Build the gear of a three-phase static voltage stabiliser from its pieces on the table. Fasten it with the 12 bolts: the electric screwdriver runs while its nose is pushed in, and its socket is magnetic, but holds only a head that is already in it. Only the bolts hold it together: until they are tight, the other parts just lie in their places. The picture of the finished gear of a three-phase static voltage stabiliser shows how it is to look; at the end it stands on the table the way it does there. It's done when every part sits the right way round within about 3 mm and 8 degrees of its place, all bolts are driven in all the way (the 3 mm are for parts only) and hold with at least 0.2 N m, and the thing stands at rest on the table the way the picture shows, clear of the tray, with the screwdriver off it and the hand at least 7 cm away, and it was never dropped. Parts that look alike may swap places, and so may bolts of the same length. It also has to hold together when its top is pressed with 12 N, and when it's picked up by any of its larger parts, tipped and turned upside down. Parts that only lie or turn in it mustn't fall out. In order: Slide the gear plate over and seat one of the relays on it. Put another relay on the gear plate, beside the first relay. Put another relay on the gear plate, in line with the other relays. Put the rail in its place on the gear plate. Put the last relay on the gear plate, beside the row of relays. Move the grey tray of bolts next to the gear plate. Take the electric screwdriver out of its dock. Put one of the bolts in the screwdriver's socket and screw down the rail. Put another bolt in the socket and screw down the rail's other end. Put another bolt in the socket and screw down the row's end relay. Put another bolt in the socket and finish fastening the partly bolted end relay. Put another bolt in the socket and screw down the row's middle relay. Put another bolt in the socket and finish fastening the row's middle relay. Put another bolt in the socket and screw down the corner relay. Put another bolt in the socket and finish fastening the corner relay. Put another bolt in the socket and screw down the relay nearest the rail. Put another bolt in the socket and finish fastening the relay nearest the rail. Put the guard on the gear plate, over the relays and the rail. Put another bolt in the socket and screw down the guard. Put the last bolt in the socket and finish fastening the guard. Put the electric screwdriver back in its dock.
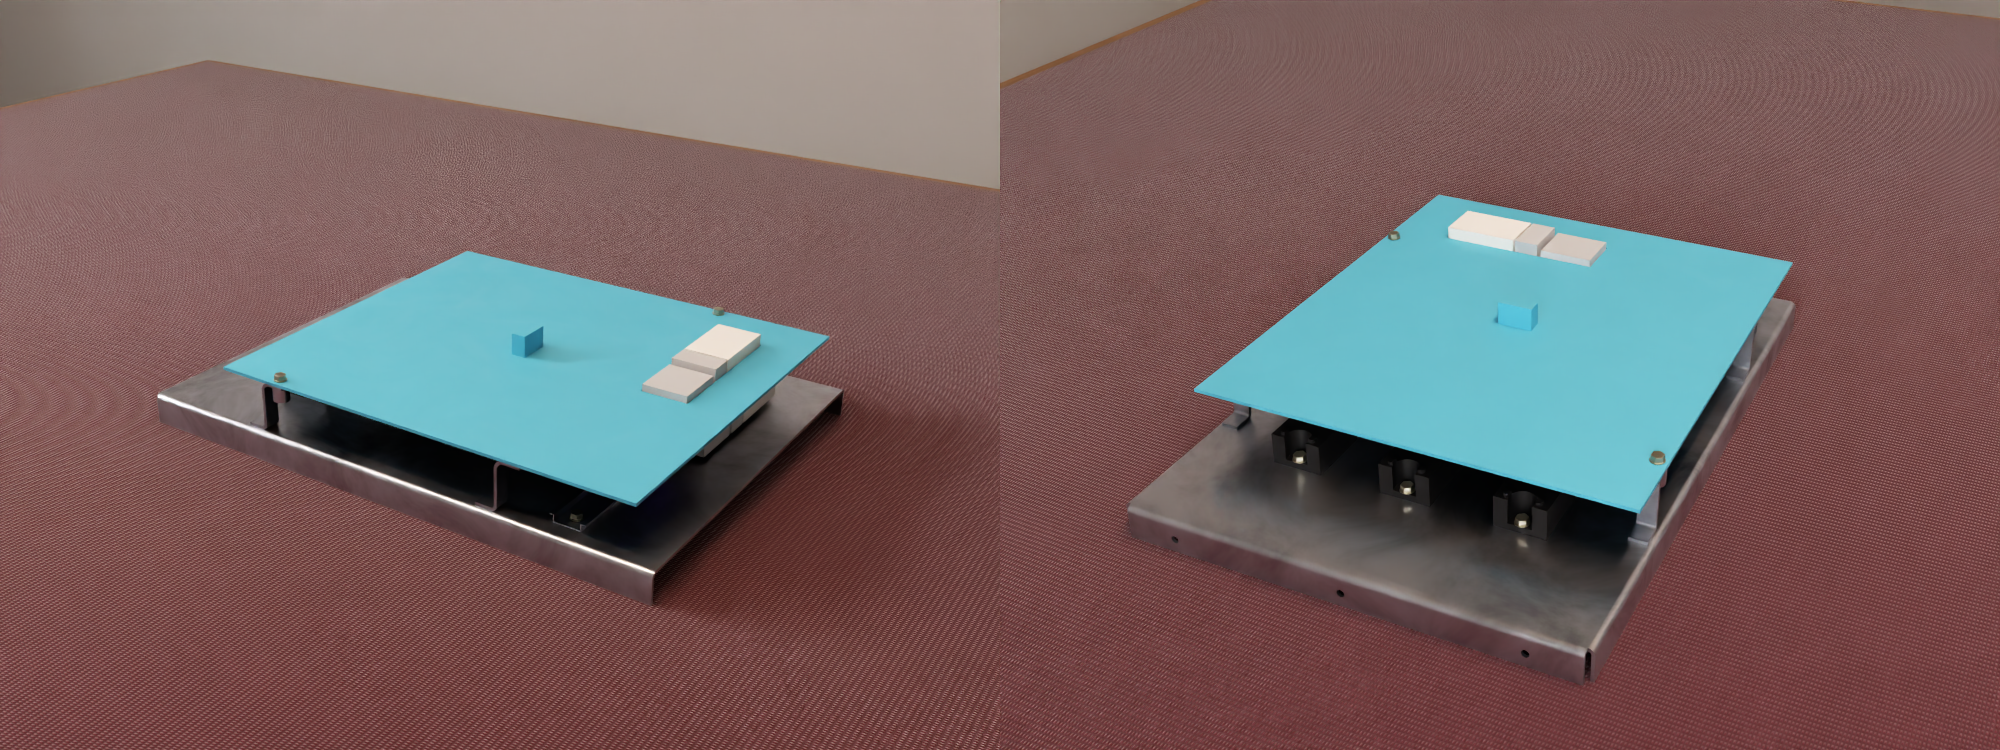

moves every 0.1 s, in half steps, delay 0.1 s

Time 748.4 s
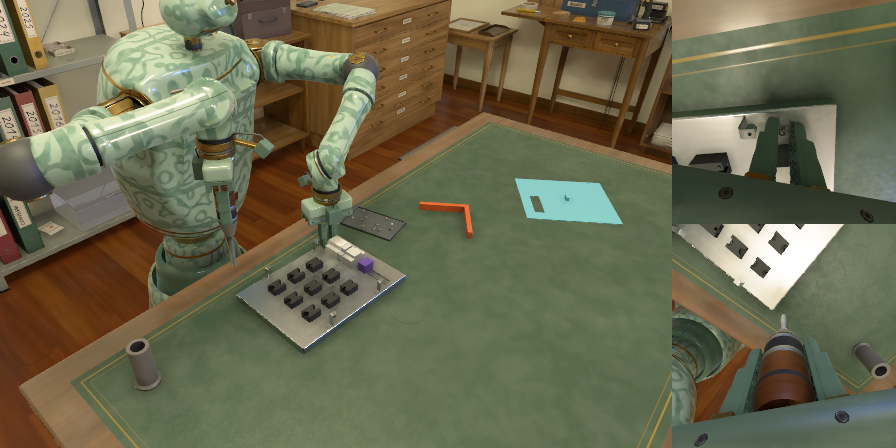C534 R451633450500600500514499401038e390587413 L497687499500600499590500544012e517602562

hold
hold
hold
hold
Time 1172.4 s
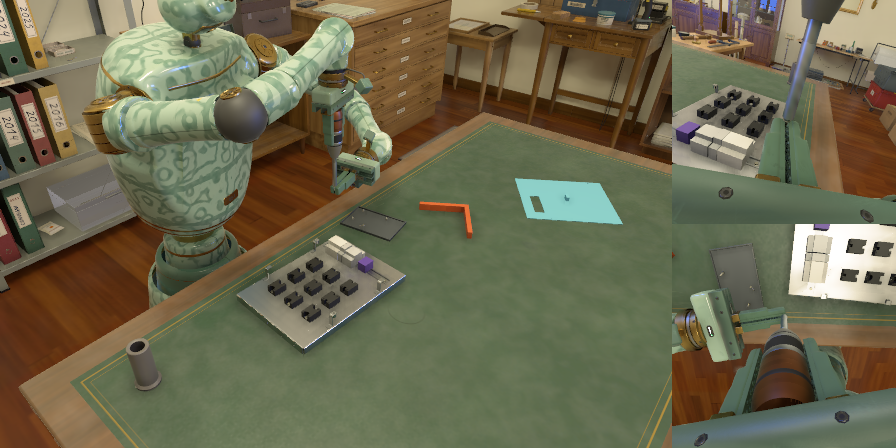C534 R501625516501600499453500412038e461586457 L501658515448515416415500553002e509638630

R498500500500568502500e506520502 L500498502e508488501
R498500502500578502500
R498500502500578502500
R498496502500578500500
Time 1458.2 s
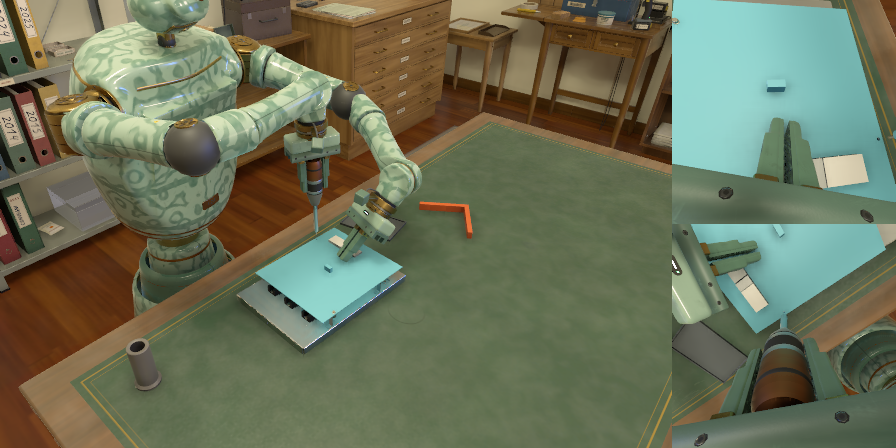C534 R490646497501600499408501460038e443594442 L505679476441574468452500588004e510618558

R500506500
R498506500
R498506500
R500504500
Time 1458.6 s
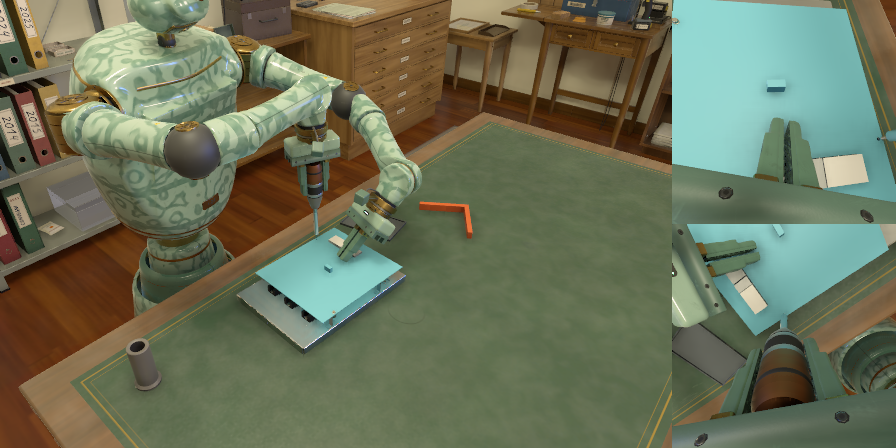C534 R490648497501600499408501460038e443595442 L505679476441574468452500588004e510618558

R500502500
R498502500
R498504500
R498506500
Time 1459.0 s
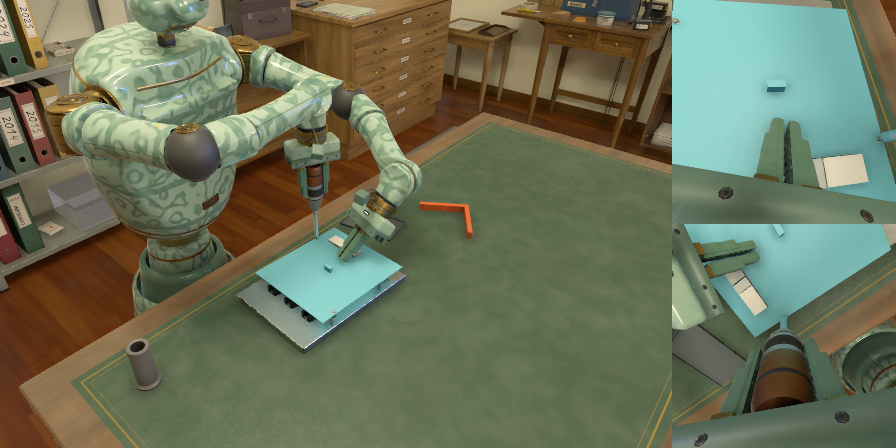C534 R490650497501600499408501460038e443596441 L505679476441574468452500588004e510618558

R498506500500498502500
R500506502
R498498500500500500500
R498496500
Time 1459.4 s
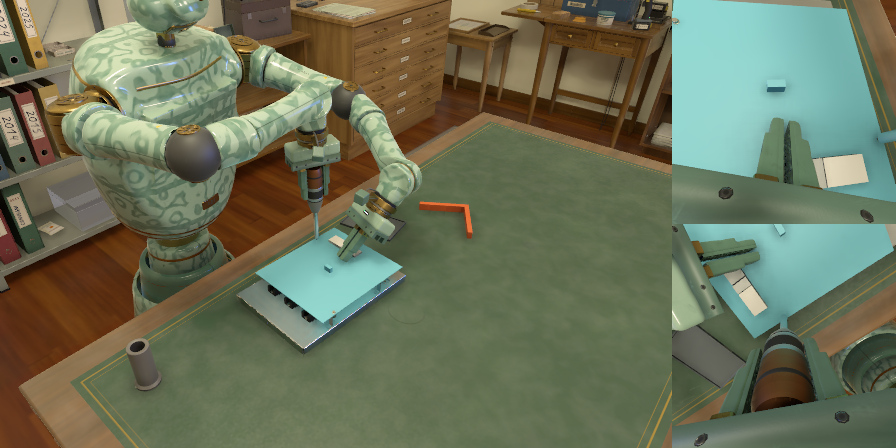C534 R490650497502600499409501459038e443596442 L505679476441574468452500588004e510618557

hold
R500498500500500502500
hold
hold
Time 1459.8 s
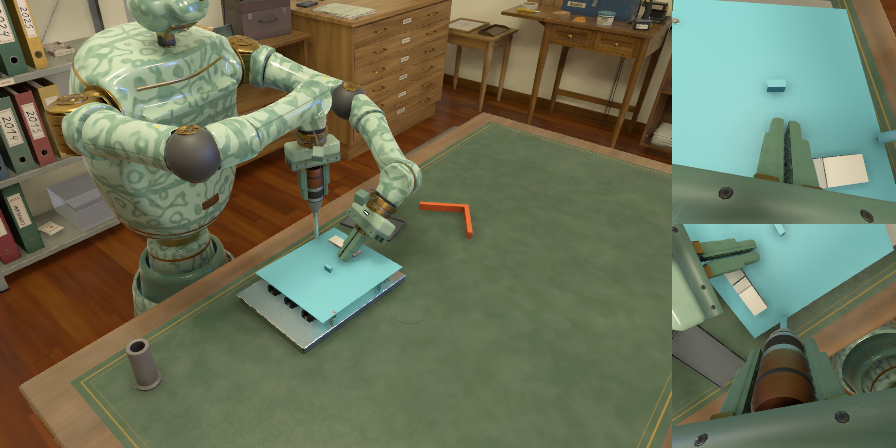C534 R490651497501600499409501459038e443596442 L505679476441574468452500588004e510618558

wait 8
R498496500
hold
hold
hold
R502498502500500502500
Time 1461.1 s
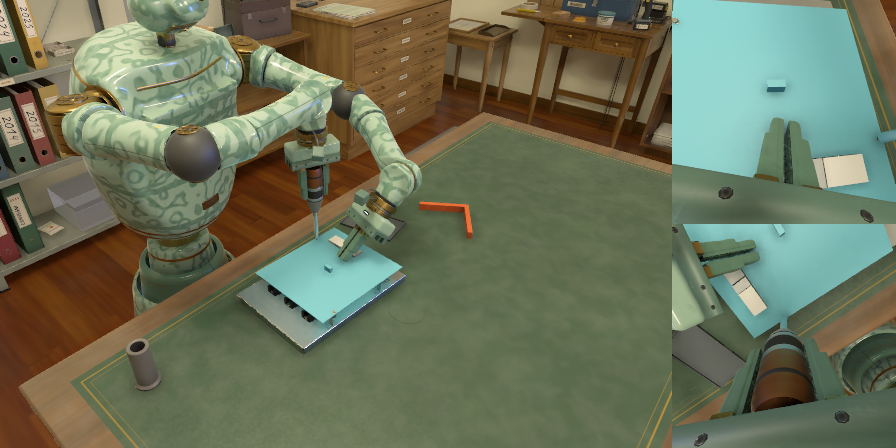C534 R490650497501600499409501459038e443596441 L505679476441574468452500588004e510618558

hold
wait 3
R500498500
hold
hold
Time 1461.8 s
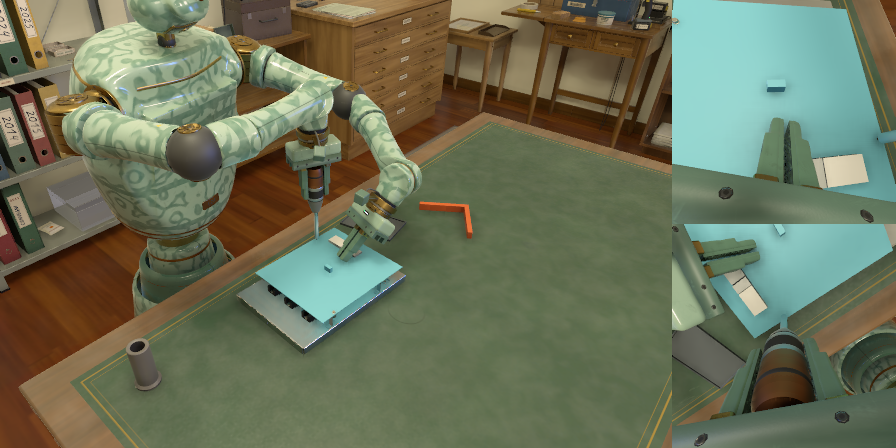C534 R490650497500600499409500459038e443596442 L505679476441574468452500588004e510618558

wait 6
R500496500
hold
hold
hold
R500498500
hold
R500498500500500498500
hold
hold
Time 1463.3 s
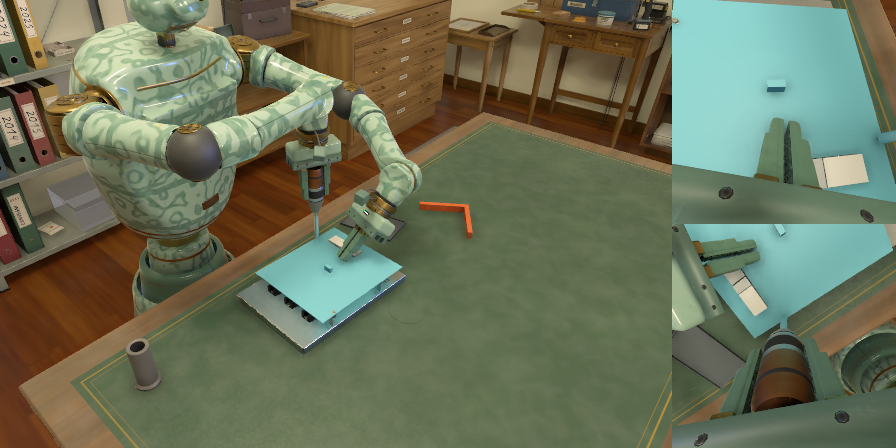C534 R490650497500600499409500459038e443596442 L505679476441574468452500588004e510618558

hold
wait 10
R502496500
R500496498
hold
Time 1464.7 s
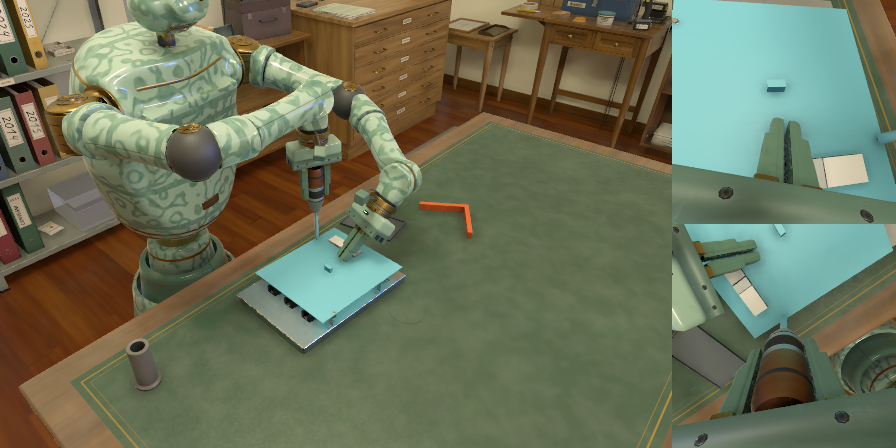C534 R490650497500600499409500459038e443596442 L505679476441574468452500588004e510618558

hold
R500498500
hold
hold
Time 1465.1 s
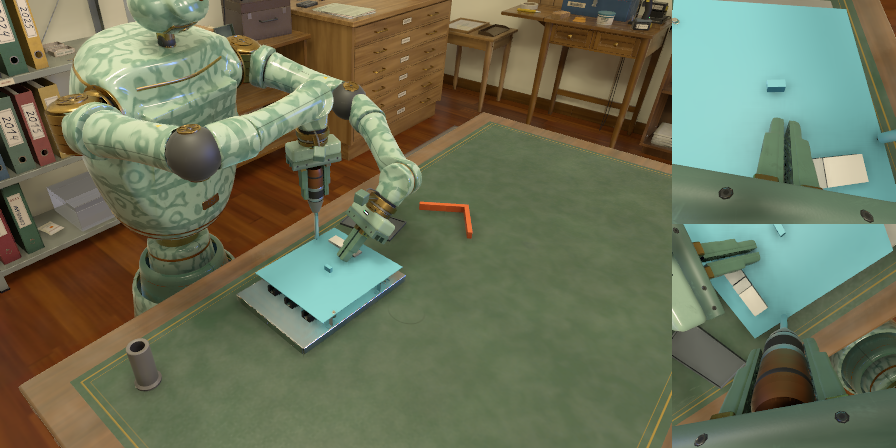C534 R490650497501600499409500459038e443596442 L505679476441574468452500588004e510618558

hold
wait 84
L498502502
L498500502
L498496502
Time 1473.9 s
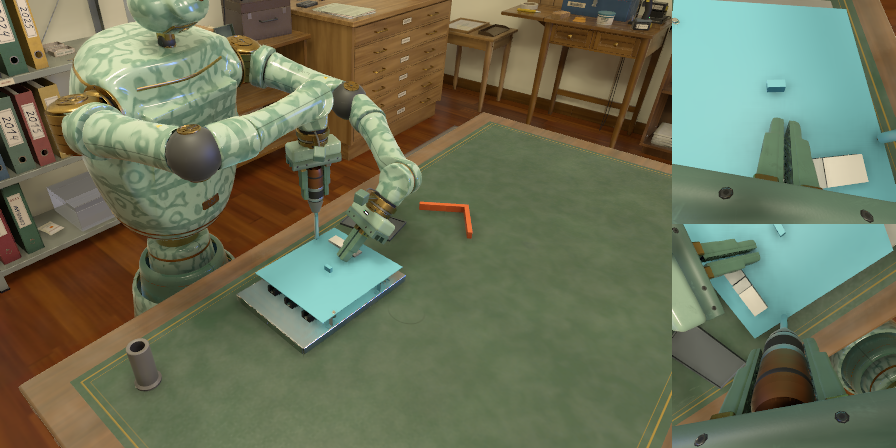C534 R490650497500600499409500459038e443596442 L505679476441574468452500588004e510618558

R498498500 L498494502
L500494500
hold
hold
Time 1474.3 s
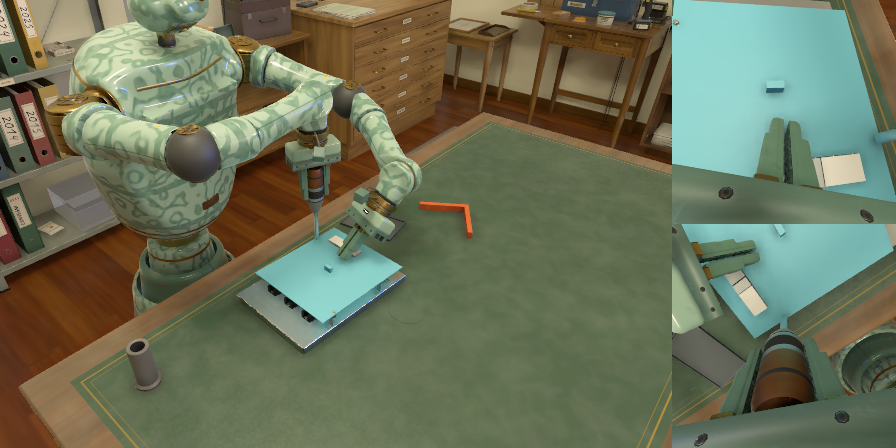C534 R490650497501600500409500459038e443596442 L505678476441574468452500588004e510618558

R500498500
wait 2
R500500500
R500502500
R500504500
R500506500
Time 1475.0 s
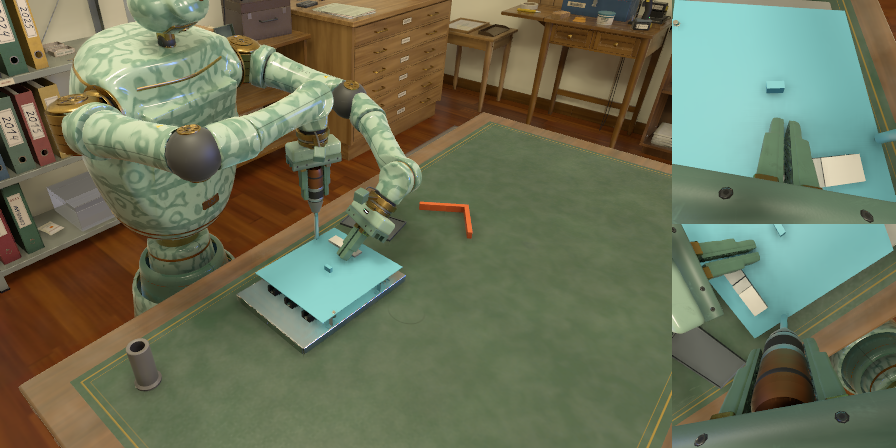C534 R490651497501600499409500459038e443596442 L505678476441574468452500588004e510618558

R500506500
hold
R500506500
hold
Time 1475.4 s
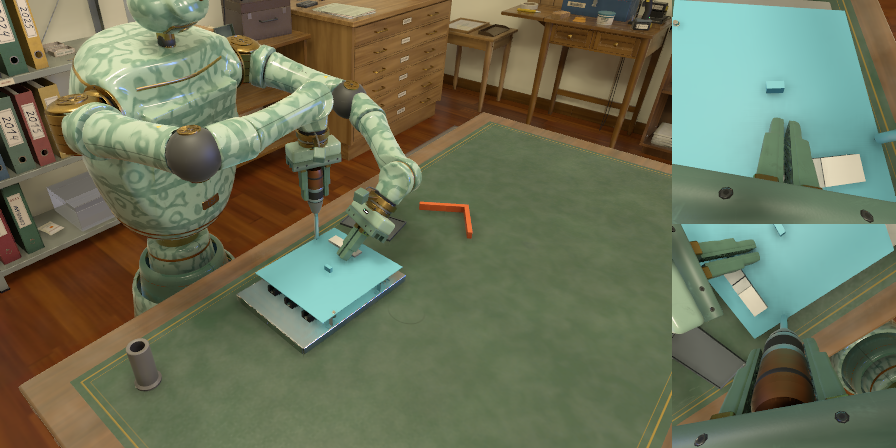C534 R490651497500600499409500459038e443596442 L505678476441574468452500588004e510618558

hold
R500506500
hold
hold
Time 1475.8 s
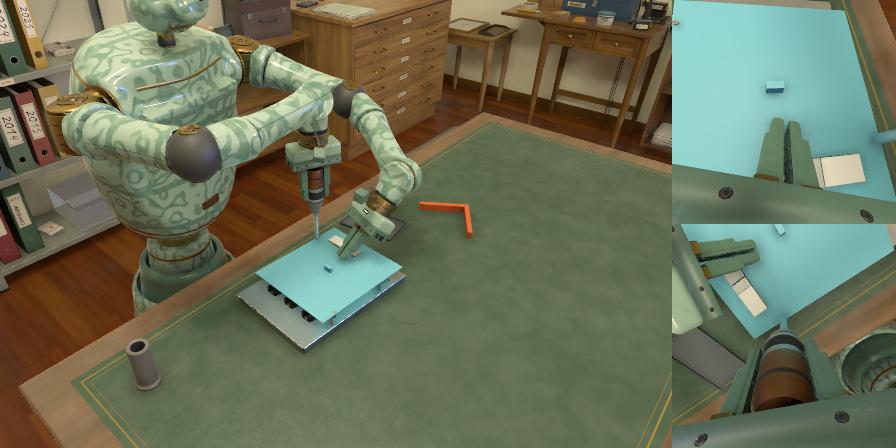C534 R490651497501600499409500459038e443597442 L505678476441574468452500588004e510618558

R500506498
hold
hold
R500506500
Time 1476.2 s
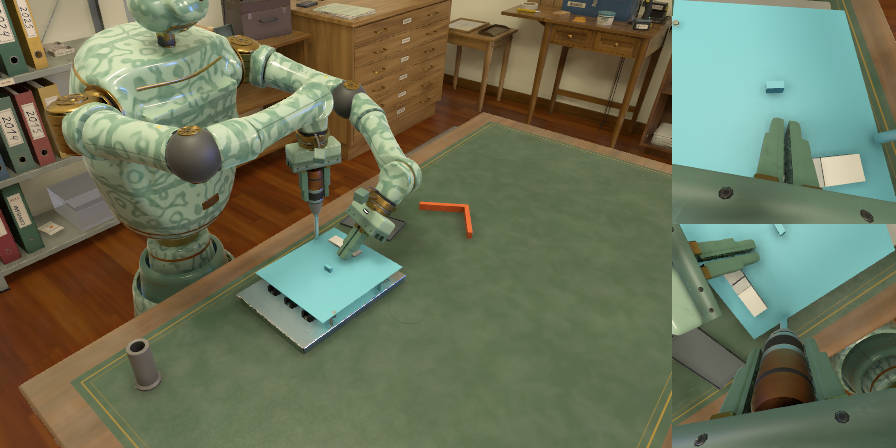C534 R490651497501600500409500459038e443597442 L505678476441574468452500588004e510618558

hold
hold
hold
hold
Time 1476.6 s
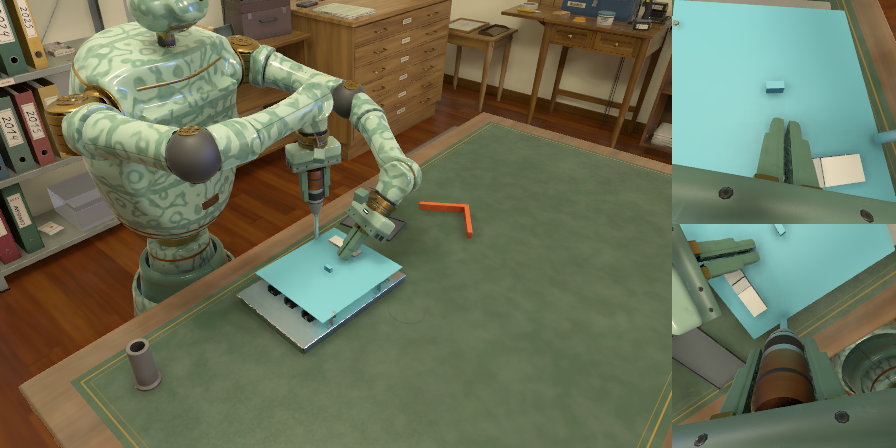C534 R490652497501600499409500459038e443597442 L505678476441574468452500588004e510618558

hold
hold
L500504500
R500506498 L500508500
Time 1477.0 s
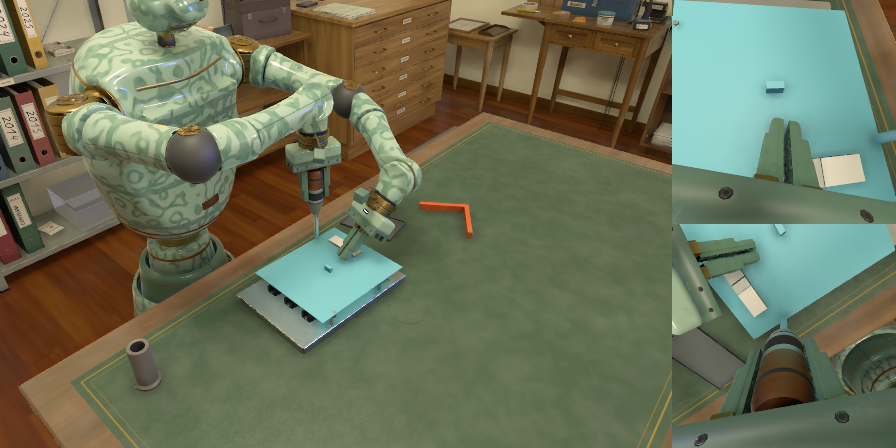C534 R490652497501600499409500459038e443597442 L505678476441574468452500588004e510618558

L498510500
R500506500 L500510500
L500512500
R500508500
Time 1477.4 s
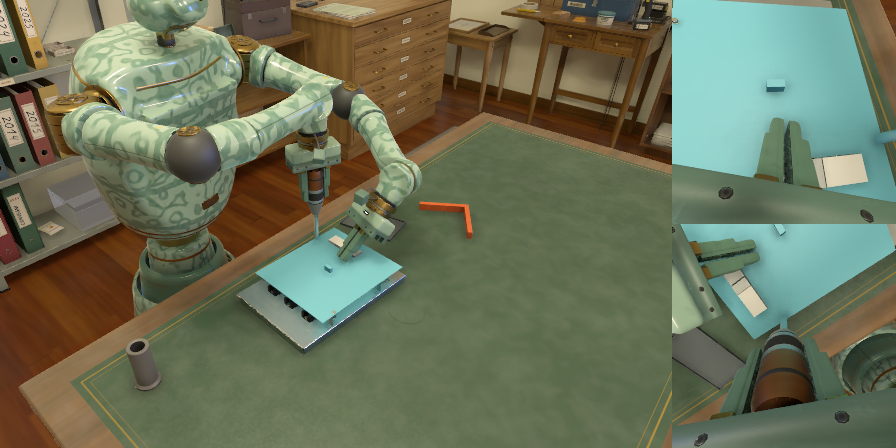C534 R490652497501600499409500459038e443597442 L505679476441574468452500588004e510619557

L500510500
hold
R500506498
hold
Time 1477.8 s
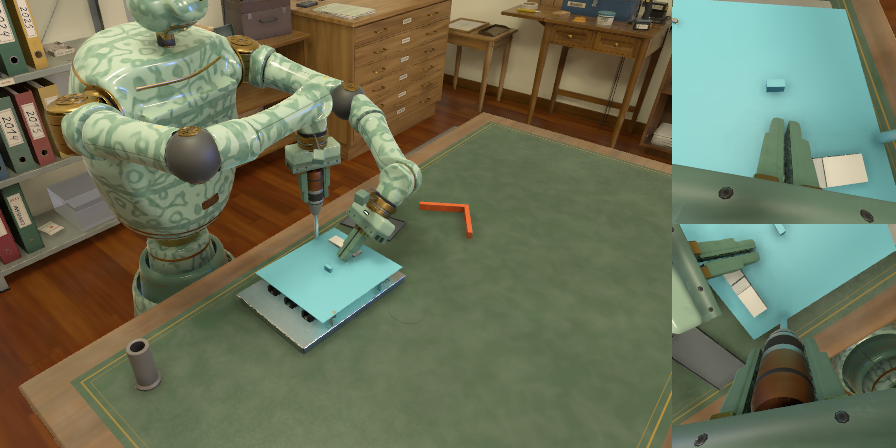C534 R490652497501600499409501459038e443597442 L505679476441574468452500588004e510619557

hold
R500508498
hold
hold
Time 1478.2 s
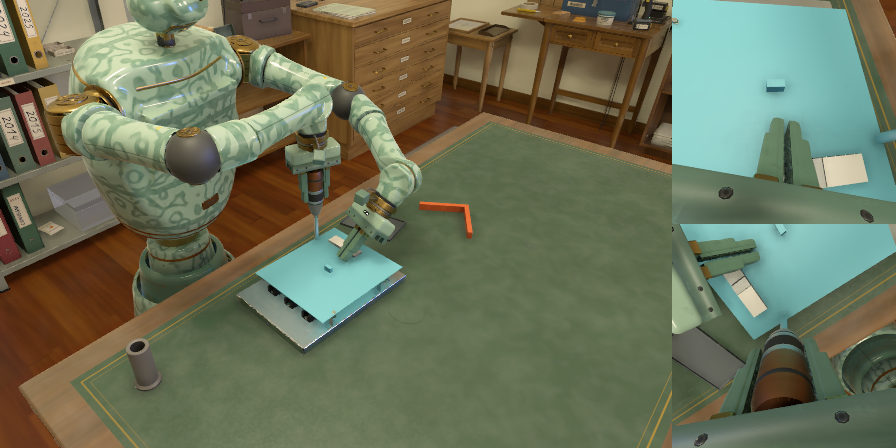C534 R490652497501600499409501459038e443597442 L505679476441574468452500588004e510619557

hold
hold
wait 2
Re500472504 Le498516504
hold
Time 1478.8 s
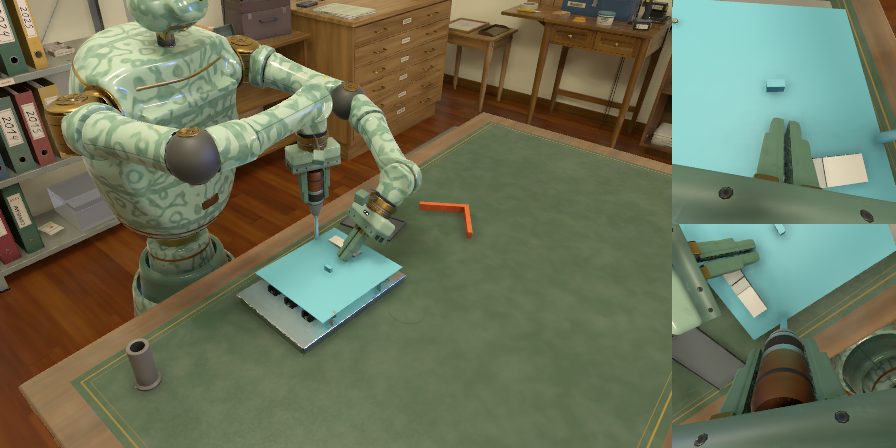C534 R490652497501600499409501459038e443595442 L505679476441574468452500588004e510620558

hold
hold
hold
hold
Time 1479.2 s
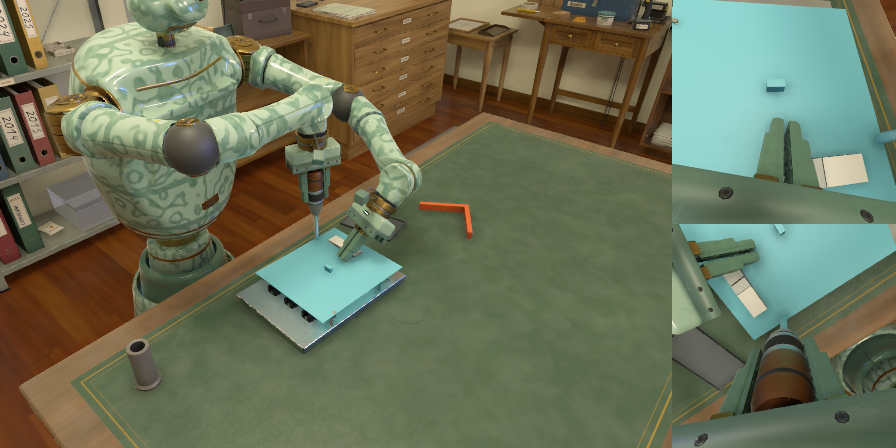C534 R490652497501600499409501459038e443594442 L505679476441574468452500588004e510620558

R502498500
R502486500
R502470500
R500452500
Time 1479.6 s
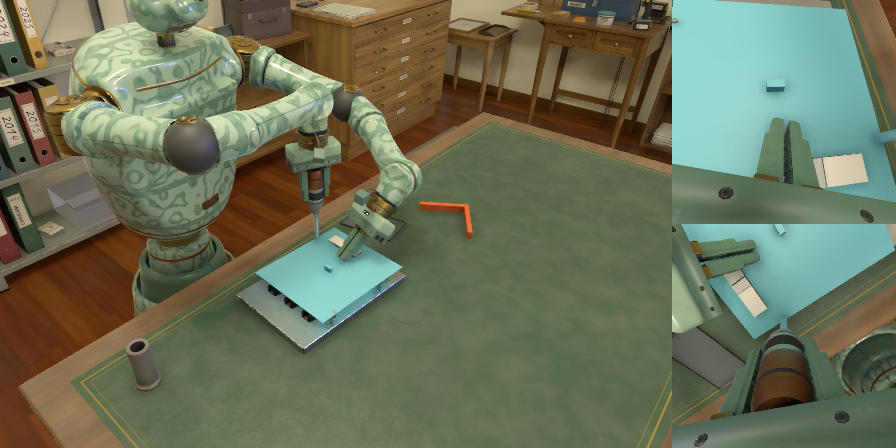C534 R490651497501600499409500459038e443591442 L505679476441574468452500588004e510620558

R498454498
R500466498 L500508500
R500482498 L502502502
L504492504
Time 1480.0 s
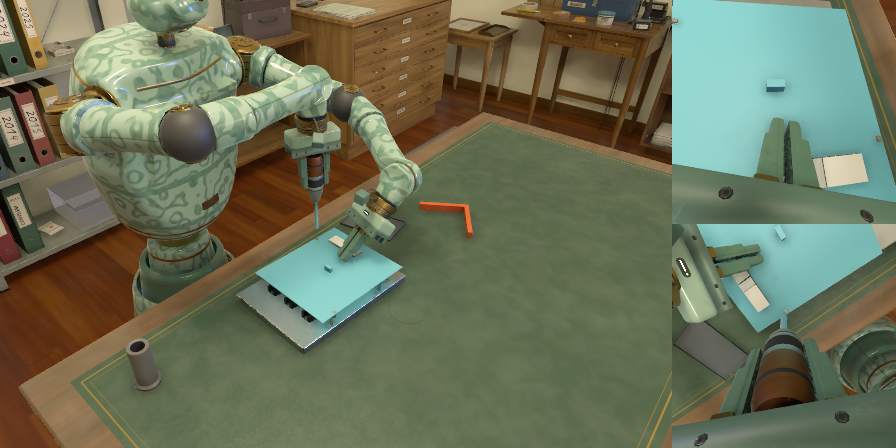C534 R490642496501600499409501459038e442587442 L505679476441574468452500588004e510620558

L511474509
L517454515
L515448533
L510450555
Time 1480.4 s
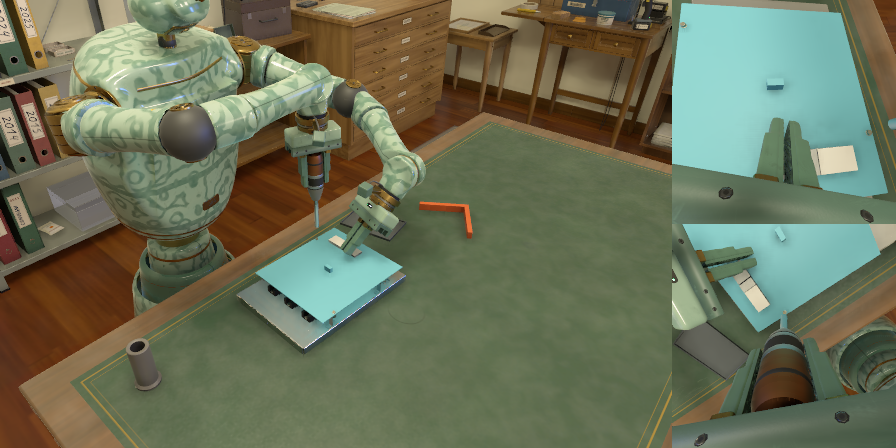C534 R490642496501600499409501459038e442587442 L508672479441574468452500588004e513615563

L506454571
L502458578
L500462580
L495466582
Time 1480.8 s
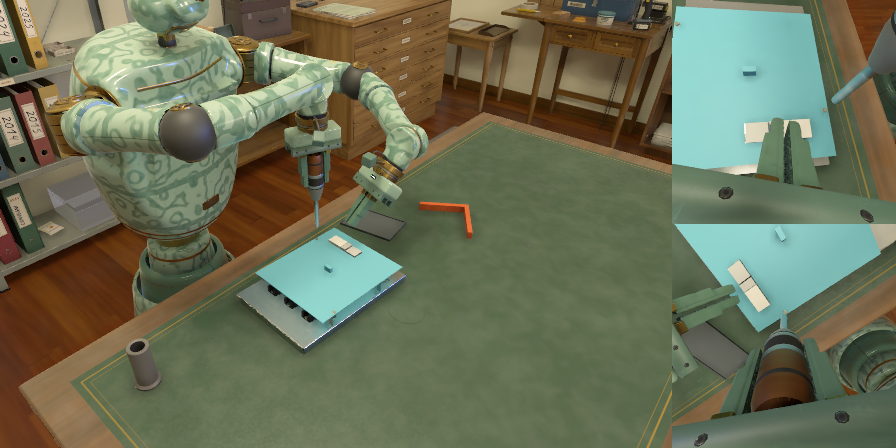C534 R490642496501600499409501459038e442587442 L509663494442575467451500587004e517610582

L495466586
L493466588
L493466588
L495468586
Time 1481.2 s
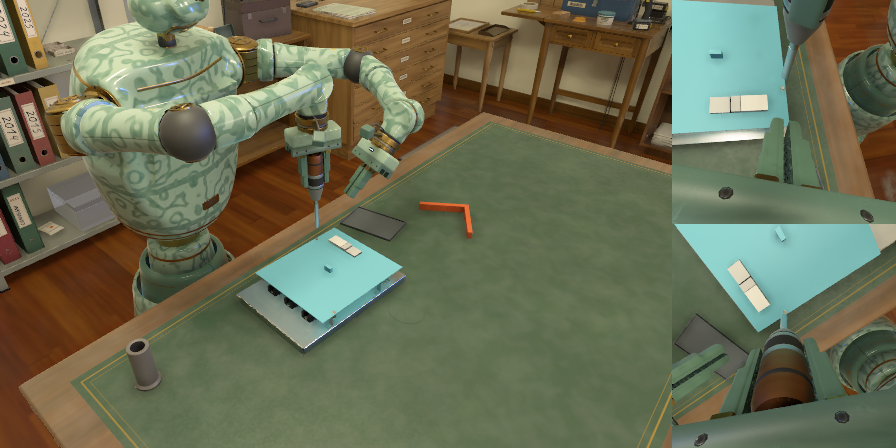C534 R490642496501600499409501459038e442587442 L509655513442574467451500587004e517606601

L497468586
L499464584
L497464582
L496466580
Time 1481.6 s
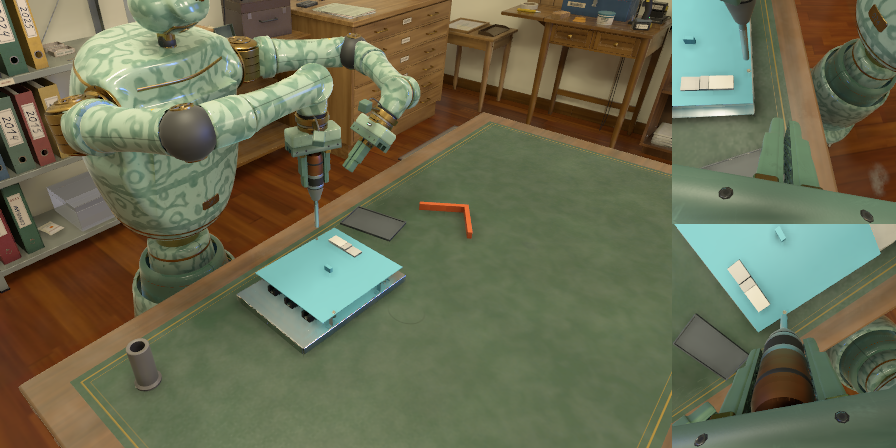C534 R490642496501600499409500459038e442587442 L509648532442574467451500587004e512602618

L495474560
L497482538
L498490520
hold
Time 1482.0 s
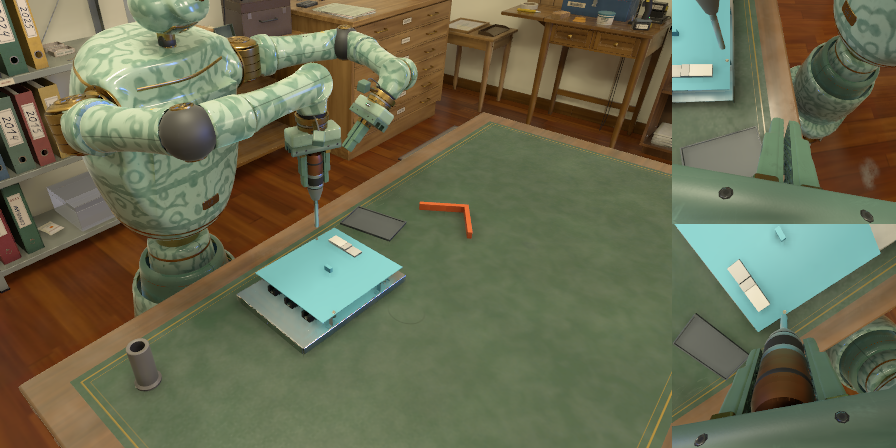C534 R490642496501600499409500459038e442587442 L508643543442574467451500587004e508601626

hold
hold
hold
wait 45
R498494502 L498500500500500500512
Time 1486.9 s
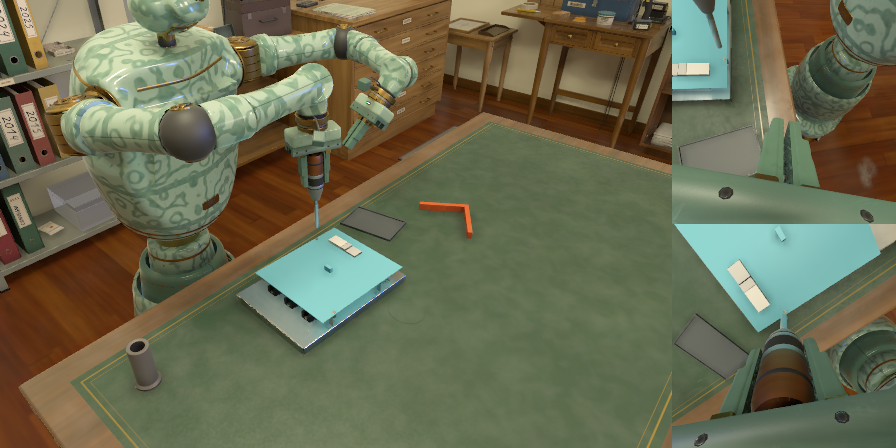C534 R490642496501600499409500459038e442587442 L508643543441574468452500588004e508601625

R496484502 L500502502502500494500
R493474493 L502504502507500489530
R481472466500502500500 L502508502512500479500
R467476439 L502512502517500469515e500480498
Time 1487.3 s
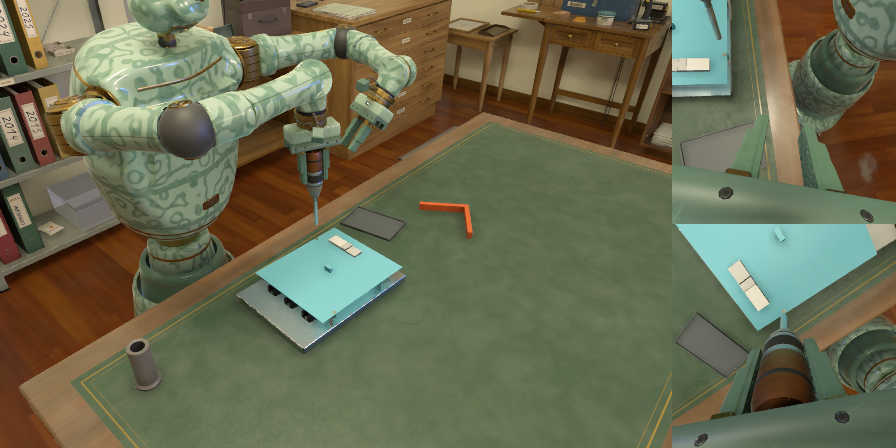C534 R489639495501600499409501459038e440584440 L509644544446579471452500588046e508600625

R456480422 L504514502521500460500
R451482416500502502500 L508516505526500454500
R449482416500504502500 L509518507530500448500
R451482416 L511514507528500448500
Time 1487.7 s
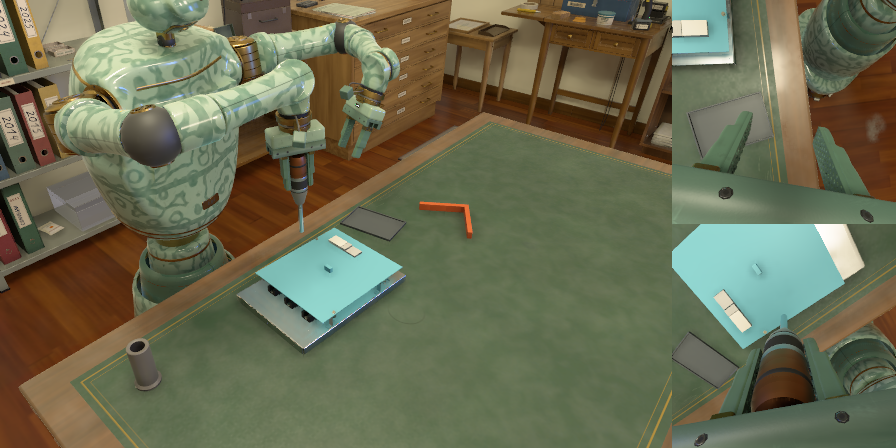C534 R480635478501600499408501461038e426582425 L510648544474596486452500588060e509594622

R450480420500502500500 L508508505521500462500
R450480422 L502504504514500477500
R449482416498502502500 L500502504507500489500
R447482411498504502500
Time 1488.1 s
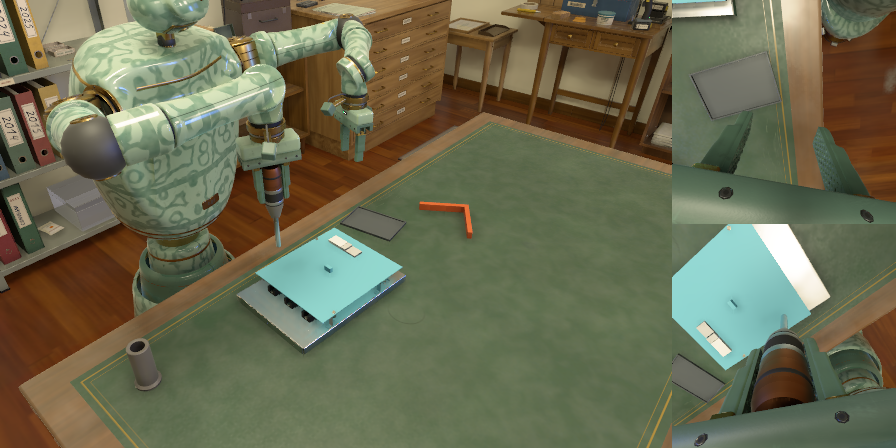C534 R469631460501600500407501462038e408581415 L512650545499600500452500588060e511591618

R445478411
R445478413
R447478415500502502500
R449478416500504502500
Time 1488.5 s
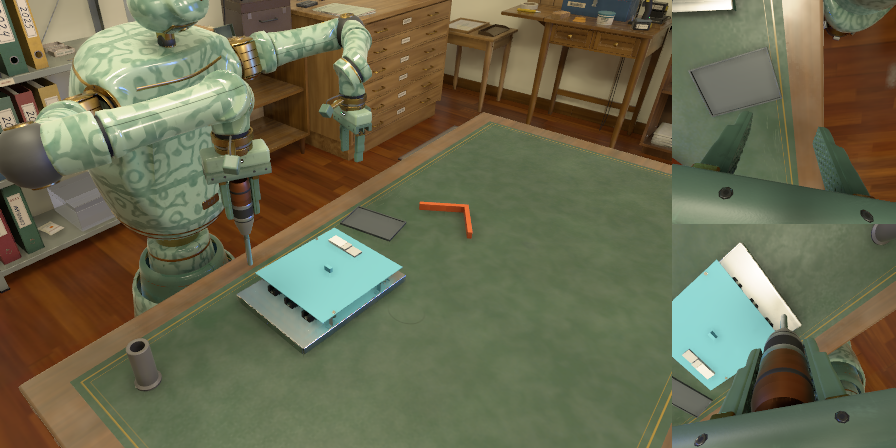C534 R457628440501600499407501464038e389581409 L512650545500600500452500588060e511591618

R453480416
R454484418498502500500
R452486420498502500500
R452486426
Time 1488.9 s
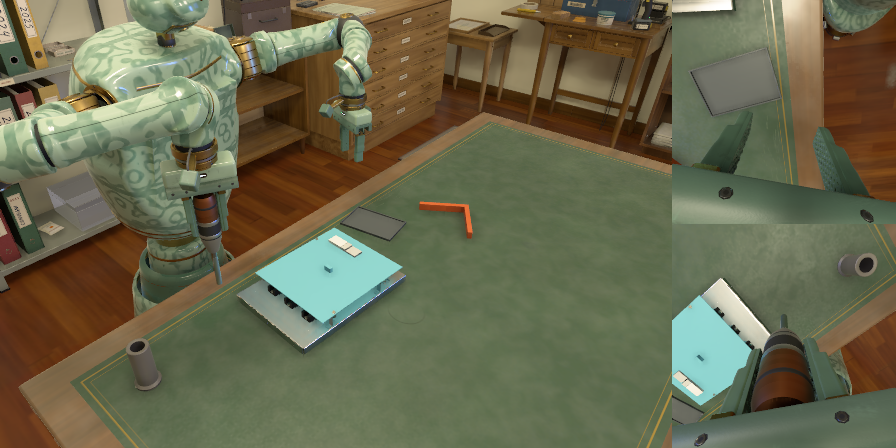C534 R446624422501600499406501466038e374582408 L512650545500600500452500588060e511591618

R466486447500502502500
R482488468
R493492485
hold
